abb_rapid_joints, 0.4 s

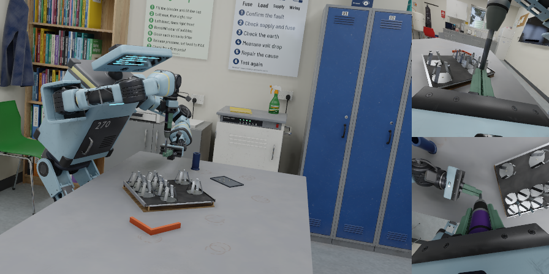R joints 134 -2 -84 93 -74 95 49, 379 96 270, 0 0 -100, 74 -67 0, 33. L joints 74 67 -87 125 23 23 -152, 376 103 123, 25 -97 1, -97 -25 0, 2. Torso joints 382. Base. Camera 1483 -1687 649, -44 88 -20, 88 47 11
T_ROB_R: MoveAbsJ [134.2,-1.9,-83.6,93.5,-74.1,94.9,49.1], vmax, fine, tool0;
T_ROB_R: g_MoveTo 33.0;
T_ROB_L: MoveAbsJ [74.2,67.3,-87.1,125.1,22.8,22.9,-152.4], vmax, fine, tool0;
T_ROB_L: g_MoveTo 1.6;
Set_torso [381.8];
Set_base [0.0,0.0,0.0];

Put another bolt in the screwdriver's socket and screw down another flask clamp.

T_ROB_R: MoveAbsJ [131.7,-2.3,-81.1,93.6,-76.4,97.4,17.8], vmax, fine, tool0;
T_ROB_R: g_MoveTo 0.0;
T_ROB_L: MoveAbsJ [74.2,67.3,-87.2,125.2,22.7,23.1,-152.4], vmax, fine, tool0;
T_ROB_L: g_MoveTo 0.0;
